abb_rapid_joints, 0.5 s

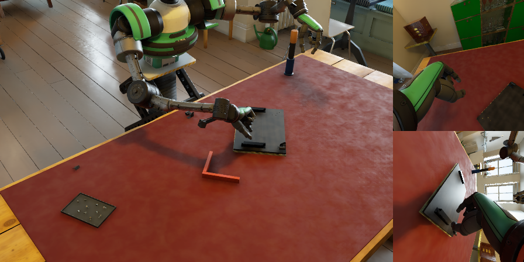R joints 60 21 -37 66 89 -83 -119, 606 -59 837, 43 40 -81, -65 76 3, 17, tips 15 25 124, 15 69 126, 6 44 74, -10 40 66, -21 39 59. L joints 79 59 -44 106 60 -84 63, 592 265 1071, 18 -29 -94, -93 -37 -6, 11, tips 15 -29 125, 15 -65 126, 6 -44 74, -10 -40 67, -21 -39 60. Torso joints 206. Base. Camera 1410 -1023 1720, -62 54 -58, 66 75 0
T_ROB_R: MoveAbsJ [59.9,21.1,-36.5,65.8,89.2,-83.5,-119.3], vmax, fine, tool0;
T_ROB_R: g_MoveTo 16.6;
T_ROB_R: Set_thumb [14.8,24.7,124.2];
T_ROB_R: Set_index [15.1,68.6,125.7];
T_ROB_R: Set_middle [6.2,44.0,73.9];
T_ROB_R: Set_ring [-9.8,40.2,65.9];
T_ROB_R: Set_little [-21.0,39.0,59.5];
T_ROB_L: MoveAbsJ [79.2,59.4,-43.8,105.8,59.8,-84.2,63.1], vmax, fine, tool0;
T_ROB_L: g_MoveTo 11.2;
T_ROB_L: Set_thumb [15.1,-28.5,124.8];
T_ROB_L: Set_index [15.3,-65.5,125.8];
T_ROB_L: Set_middle [6.1,-44.1,73.7];
T_ROB_L: Set_ring [-9.9,-39.8,66.5];
T_ROB_L: Set_little [-20.9,-39.3,59.7];
Set_torso [205.8];
Set_base [0.0,0.0,0.0];

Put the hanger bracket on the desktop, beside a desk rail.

T_ROB_R: g_MoveTo 71.9;
T_ROB_R: Set_thumb [14.9,-12.5,123.3];
T_ROB_R: Set_index [15.4,105.7,123.5];
T_ROB_R: Set_middle [6.1,44.0,74.1];
T_ROB_R: Set_ring [-9.8,40.2,66.0];
T_ROB_R: Set_little [-20.9,39.1,59.6];
T_ROB_L: Set_thumb [15.2,-28.3,124.9];
T_ROB_L: Set_index [14.5,-65.6,125.7];
T_ROB_L: Set_middle [6.0,-44.3,73.1];
T_ROB_L: Set_ring [-10.0,-39.9,66.5];
T_ROB_L: Set_little [-21.3,-39.7,58.8];
Set_base [0.0,-0.1,0.0];
